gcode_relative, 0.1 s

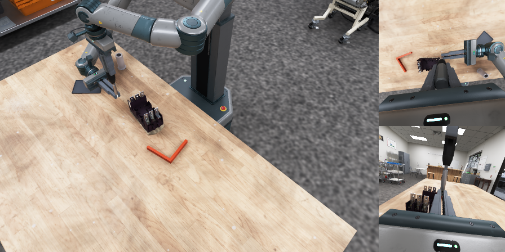R 646 127 151, 0 100 0, 100 0 0, 6. L 645 136 306, -2 0 -100, 0 -100 0, 29. Base. Camera 1005 968 1083, -41 -42 -81, -72 70 0

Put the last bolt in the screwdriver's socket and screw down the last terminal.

T1 G91 G1 X0.4 Y0.0 Z-0.3 A0.0 B0.0 C0.0 S20.7
T2 G91 G1 X0.0 Y0.0 Z0.0 A0.0 B0.0 C0.0 S0.2
